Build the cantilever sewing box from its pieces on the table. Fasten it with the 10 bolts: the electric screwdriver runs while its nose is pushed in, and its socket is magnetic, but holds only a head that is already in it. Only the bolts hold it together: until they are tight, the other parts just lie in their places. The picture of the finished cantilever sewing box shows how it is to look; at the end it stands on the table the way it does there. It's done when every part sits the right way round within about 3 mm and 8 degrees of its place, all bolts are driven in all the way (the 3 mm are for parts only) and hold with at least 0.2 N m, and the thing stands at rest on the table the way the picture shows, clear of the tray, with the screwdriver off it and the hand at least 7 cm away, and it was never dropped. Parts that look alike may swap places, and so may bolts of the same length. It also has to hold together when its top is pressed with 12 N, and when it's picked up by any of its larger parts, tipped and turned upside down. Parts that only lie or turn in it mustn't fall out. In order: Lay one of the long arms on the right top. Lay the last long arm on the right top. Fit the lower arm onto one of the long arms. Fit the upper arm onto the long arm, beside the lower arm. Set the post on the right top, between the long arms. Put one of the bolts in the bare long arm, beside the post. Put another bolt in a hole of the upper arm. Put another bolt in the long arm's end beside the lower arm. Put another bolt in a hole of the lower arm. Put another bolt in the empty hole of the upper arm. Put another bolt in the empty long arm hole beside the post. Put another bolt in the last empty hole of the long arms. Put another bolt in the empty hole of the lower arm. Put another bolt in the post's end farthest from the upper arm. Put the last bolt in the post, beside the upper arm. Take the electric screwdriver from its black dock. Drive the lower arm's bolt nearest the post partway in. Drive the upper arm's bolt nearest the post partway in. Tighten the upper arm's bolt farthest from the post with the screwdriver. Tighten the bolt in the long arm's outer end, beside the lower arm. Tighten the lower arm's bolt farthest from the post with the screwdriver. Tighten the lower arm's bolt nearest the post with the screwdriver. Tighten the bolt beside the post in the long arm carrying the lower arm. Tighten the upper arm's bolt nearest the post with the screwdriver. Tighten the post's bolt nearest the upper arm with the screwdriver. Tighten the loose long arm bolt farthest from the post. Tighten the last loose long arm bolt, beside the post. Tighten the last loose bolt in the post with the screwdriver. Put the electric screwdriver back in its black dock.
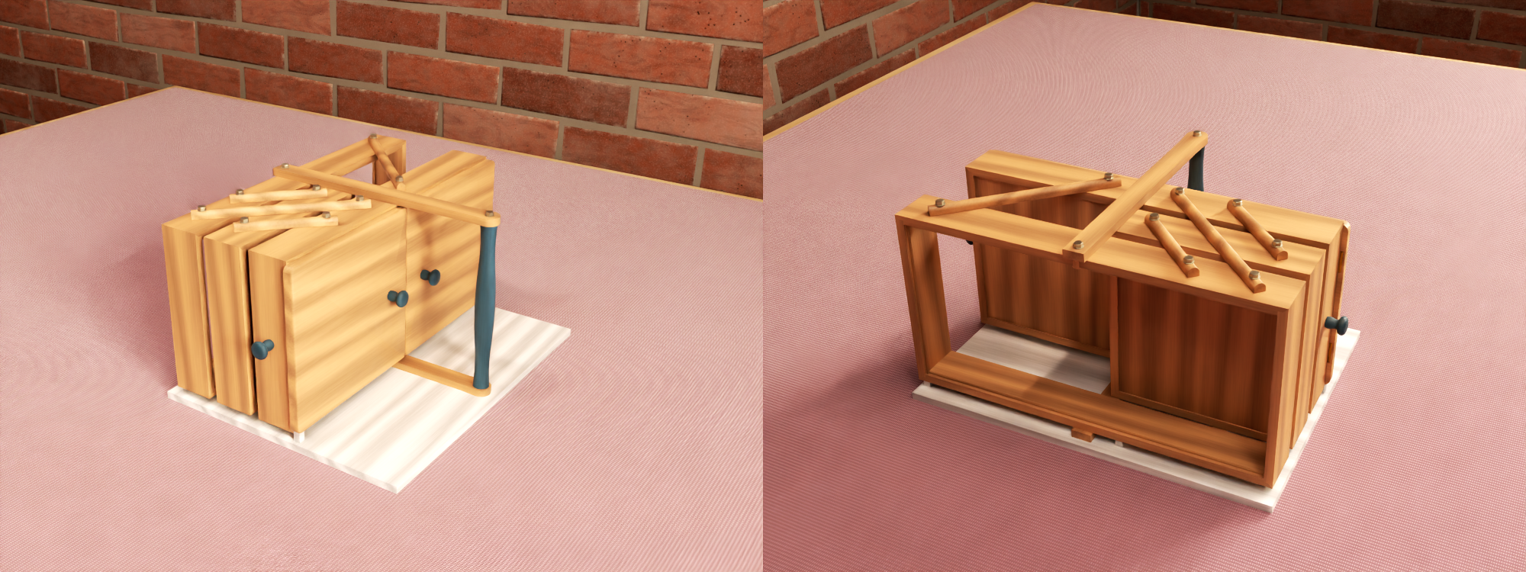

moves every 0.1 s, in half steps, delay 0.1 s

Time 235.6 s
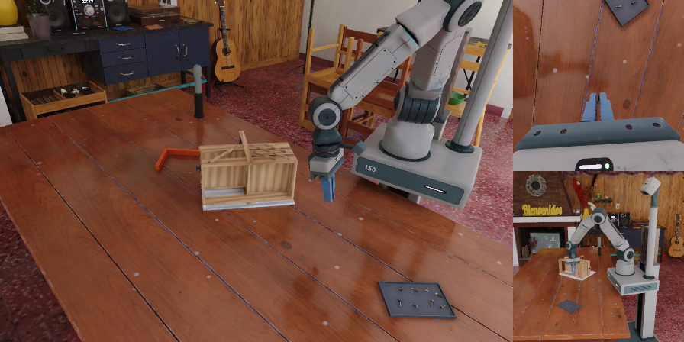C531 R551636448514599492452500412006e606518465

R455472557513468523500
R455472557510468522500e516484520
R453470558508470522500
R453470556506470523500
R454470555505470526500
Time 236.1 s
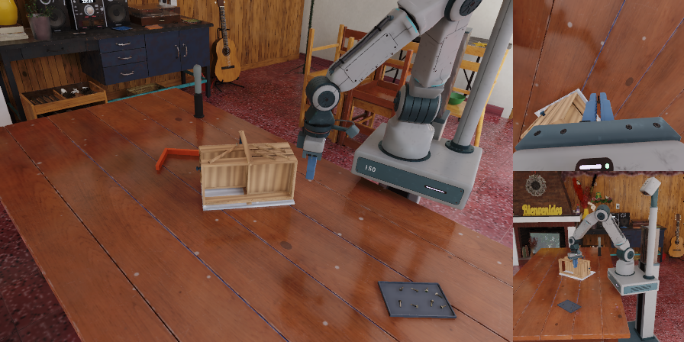C531 R539628462495600501478500402006e609513471

R454472555505468526500
R456472555503468525500
R453472552501470525500
R454476553501470525500
R454482553499468526500
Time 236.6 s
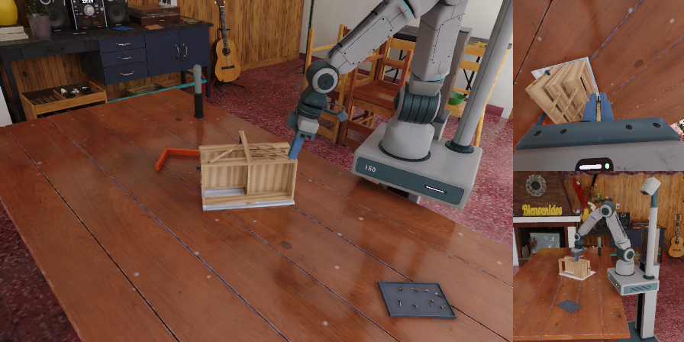C531 R527621476473596499506500400006e610507485

R456494548496470525500
R460506542496472523500
R474520529497480516500
R488528513499488509500
R497522503
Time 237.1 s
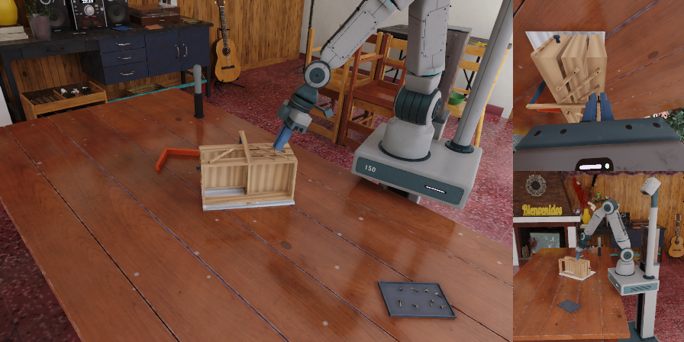C531 R519624485459590489526500403006e602505497

R500510500
hold
hold
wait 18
R502504499
R502512499
